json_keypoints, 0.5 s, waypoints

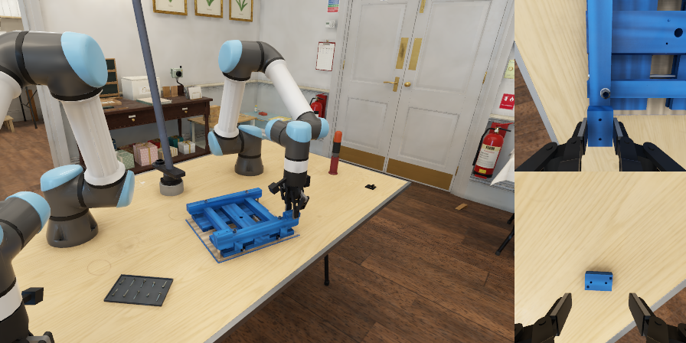R 567 -676 77, 0 0 -100, 71 71 0, 76. L 563 106 97, 0 1 -100, -96 27 0, 32. Camera 1106 -685 624, -62 69 -38, 73 68 4
{"right": {"points": [566.8, -676.5, 197.3, 533.2, -709.9, 77.1, 600.9, -642.3, 77.5]}, "left": {"points": [562.7, 105.4, 217.4, 537.9, 113.0, 97.5, 587.5, 99.1, 97.4]}}

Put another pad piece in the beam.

{"right": {"points": [565.8, -678.4, 170.9, 531.0, -710.5, 50.7, 601.1, -645.4, 51.1]}, "left": {"points": [562.5, 106.3, 216.4, 529.3, 116.2, 96.5, 595.3, 97.7, 96.3]}}
